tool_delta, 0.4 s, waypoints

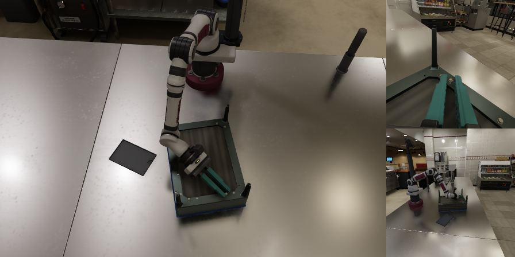R 96 1012 412, 71 34 -61, -65 -1 -76, 13. Camera 1108, 0 84 54, 100 0 0

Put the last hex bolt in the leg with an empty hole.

R502500499500500500500
